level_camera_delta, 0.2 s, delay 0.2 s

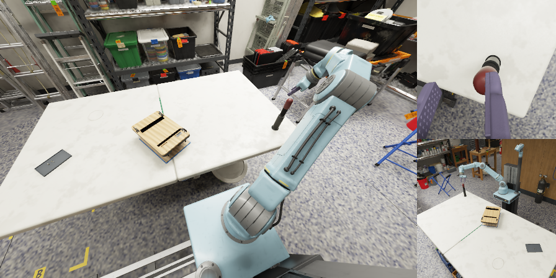R 455 416 669, -35 88 31, 65 -1 76, 46. Base. Camera 702, 0 78 62, 100 0 0

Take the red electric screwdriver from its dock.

R515517499500501500500
